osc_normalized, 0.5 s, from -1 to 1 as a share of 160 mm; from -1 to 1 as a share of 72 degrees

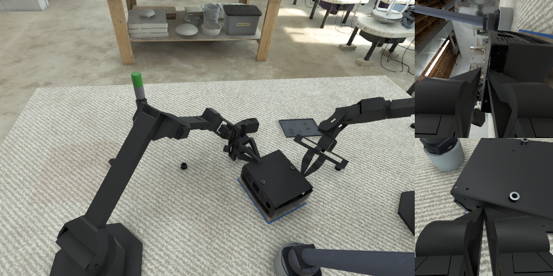R 214 -92 70, -44 51 -74, 77 64 -2, 0. L 273 30 89, -87 -49 2, -2 -1 -100, 8. Camera -121 261 625, 67 -13 -73, -14 -99 5

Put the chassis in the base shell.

[0.000, 0.001, -0.002, 0.000, 0.000, 0.000, 1.00, 0.117, 0.086, 0.008, 0.008, -0.003, -0.013, 0.67]
